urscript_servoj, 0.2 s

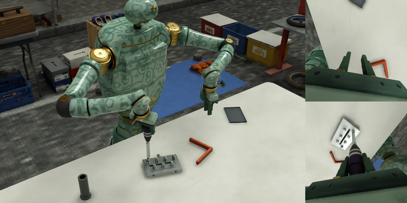R joints 73 64 -64 117 133 -105 -26, 404 -243 212, -12 33 -94, -94 -34 0, 37. L joints 82 44 -90 117 107 -103 -10, 412 172 123, 0 0 -100, 90 -44 0, 32. Torso joints 312. Base. Camera 1303 -1057 1132, -62 58 -54, 69 72 -1
servoj([1.2744, 1.1178, -1.1203, 2.0341, 2.3186, -1.8364, -0.4613]) # right
rq_move(169) # right
servoj([1.4318, 0.7742, -1.5760, 2.0501, 1.8589, -1.7900, -0.1829]) # left
rq_move(180) # left
set_torso([0.312])
set_base([0.000, 0.000, 0.0000])

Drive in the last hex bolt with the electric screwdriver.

rq_move(192) # right
servoj([1.4313, 0.7744, -1.5762, 2.0510, 1.8577, -1.7897, -0.1825]) # left
set_base([0.000, 0.000, -0.0002])
